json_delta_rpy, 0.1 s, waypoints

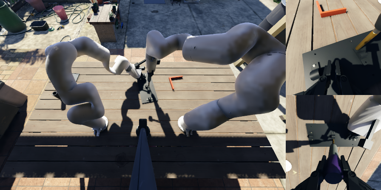R 389 -49 214, 1 2 -100, 98 21 1, 34. L 474 1 36, -13 -73 -67, -99 17 0, 10. Camera -97 0 788, 46 0 -89, 0 -100 0

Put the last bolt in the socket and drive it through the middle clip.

{"right": {"position": {"x": -1.3, "y": -1.8, "z": -5.4}, "rotation": {"roll": 0.3, "pitch": 0.3, "yaw": -0.1}, "grip": 0.00}, "left": {"position": {"x": -3.5, "y": -2.3, "z": -7.0}, "rotation": {"roll": 0.2, "pitch": 0.1, "yaw": 0.1}}}
